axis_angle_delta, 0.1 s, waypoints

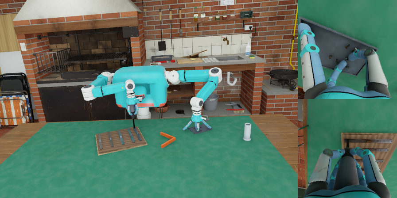R 311 -24 902, -1 0 -100, 93 -36 -1, 23, tips 0 -17 123, 17 0 123, 0 19 122, -19 0 123. L 317 437 762, 0 0 -100, 99 12 0, 12, tips 0 13 111, 95 0 110, 0 -12 111, -95 0 110. Base. Camera 1813 335 1543, -93 -14 -33, -13 99 -7

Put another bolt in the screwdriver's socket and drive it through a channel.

right position: -0.2 0.0 -0.4; rotation: 0.61 0.79 0.01 0.6; gripper: 0.8; thumb: 0.2 2.1 -1.3; index: -3.0 -0.5 -1.9; middle: 0.7 -2.8 -1.7; ring: 2.6 -0.5 -1.6
left rotation: 0.44 0.12 -0.89 0.3; gripper: 0.8; thumb: 0.0 -0.4 0.1; index: 0.1 0.0 -0.1; middle: 0.0 0.4 0.1; ring: -0.2 0.0 -0.2
base: 0.0 0.0 0.0
